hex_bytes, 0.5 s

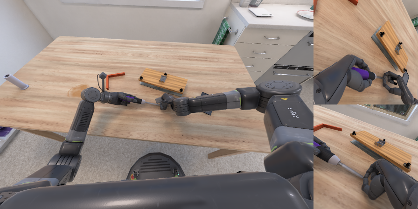R 27 562 347, -38 92 3, 3 -2 100, 0, tips 17 39 106, 19 52 108, 6 44 66, -10 42 58, -22 41 53. L -125 510 354, 95 28 -13, 12 -71 -69, 23, tips 15 -26 124, 23 -64 125, 7 -65 125, -11 -43 56, -22 -42 51. Base. Head -3 53. Camera 560, 0 84 54, 100 -1 0

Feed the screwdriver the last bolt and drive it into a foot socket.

7F97FB814800800800FFF80080080080080080080080080080080080080080080080281080985877AD2FEA5800800800800800800800800800800800800800800800800800800800800
